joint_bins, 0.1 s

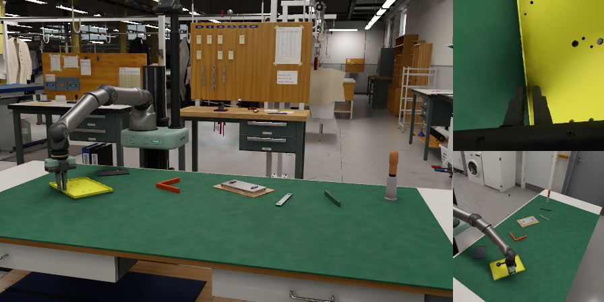R joints 1 77 -5 40 6 64 -61, 757 -32 27, 0 0 -100, -83 56 0, 11. Torso joints 534. Base. Camera 2289 1034 532, -95 -24 -20, -24 97 1

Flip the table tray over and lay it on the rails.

128 128 128 129 128 127 128 24 128 128 128 128
